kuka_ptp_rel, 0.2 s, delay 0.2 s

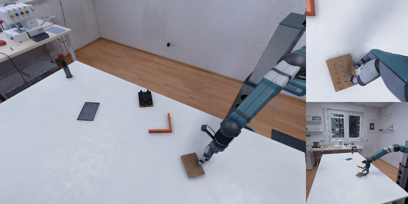R joints 100 73 54 40 171, -80 -715 27, -4 -76 -64, -1 65 -76, 14, tips 15 26 124, 15 68 126, 6 43 75. Torso joints 641. Base. Camera -24 -1133 780, -47 52 -71, 73 69 2

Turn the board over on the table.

PTP_REL {A1 0.08, A2 1.09, A3 -2.14, A4 1.05, A5 -0.07}
GRIP(15.1)
SET_index({index_x 0.0, index_y -1.4, index_z -0.1})
